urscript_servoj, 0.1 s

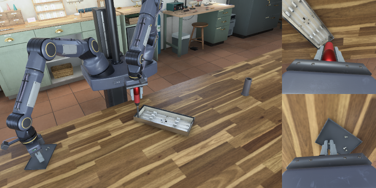R joints 39 57 -16 63 1 49 -147, 440 -582 26, -1 6 -100, -98 -18 0, 6. L joints -37 54 -1 94 -18 48 42, 401 -64 158, -6 1 -100, -16 -99 0, 35. Torso joints 562. Base. Camera 1233 -435 742, -76 37 -53, 46 89 -6
servoj([0.6793, 0.9962, -0.2735, 1.0910, 0.0246, 0.8622, -2.5663]) # right
rq_move(241) # right
servoj([-0.6542, 0.9369, -0.0255, 1.6473, -0.3112, 0.8460, 0.7279]) # left
rq_move(174) # left
set_torso([0.562])
set_base([0.000, 0.000, 0.0000])

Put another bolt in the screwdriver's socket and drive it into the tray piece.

servoj([0.6992, 1.0117, -0.2677, 1.0661, 0.0249, 0.8674, -2.5795]) # right
rq_move(255) # right
servoj([-0.6531, 0.9377, -0.0262, 1.6505, -0.3125, 0.8403, 0.7276]) # left
rq_move(197) # left
